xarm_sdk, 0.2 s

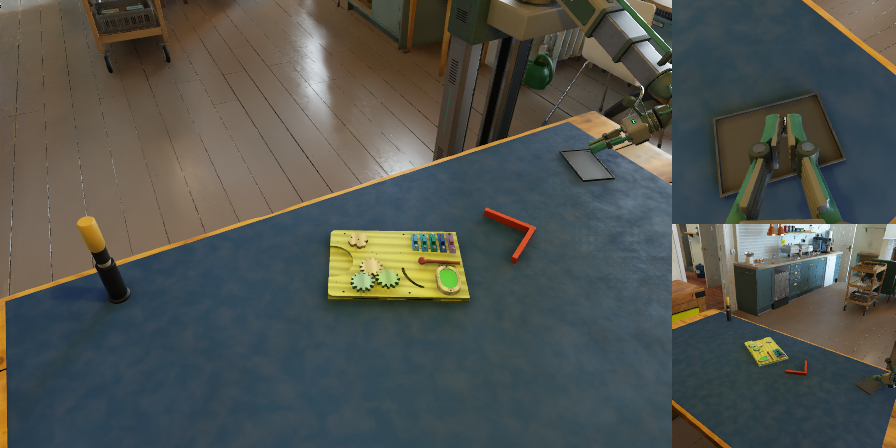R 563 -177 60, -44 -66 -60, -84 55 1, 6. Base. Camera 1315 -1388 872, -66 33 -67, 45 89 0
arm.set_servo_cartesian([562.8, -177.1, 59.8, 179.1, -52.8, -122.6])
arm.set_gripper_position(57)
base.move(0.0, 0.0, 0.0)

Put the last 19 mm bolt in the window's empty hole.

arm.set_servo_cartesian([610.3, -160.6, 70.8, 179.3, -39.3, -105.2])
arm.set_gripper_position(66)
